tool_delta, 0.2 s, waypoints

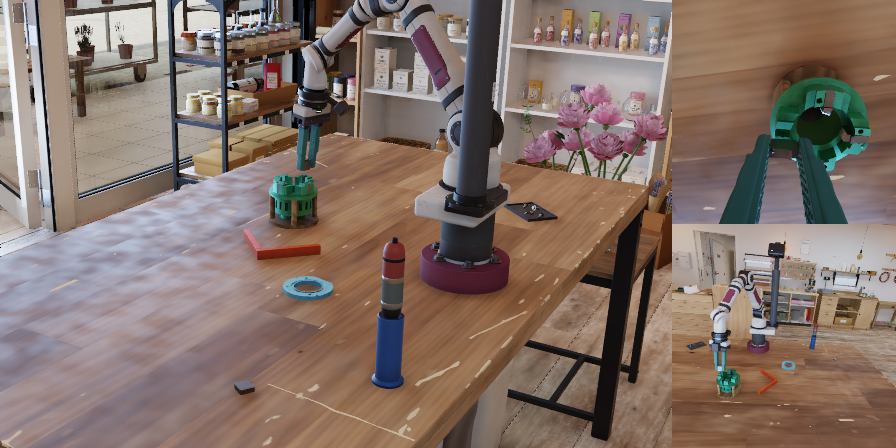R -53 538 1935, -9 99 8, -68 0 -73, 24. Camera 665, 1 33 94, 100 -3 0

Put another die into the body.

R500500502504500503476
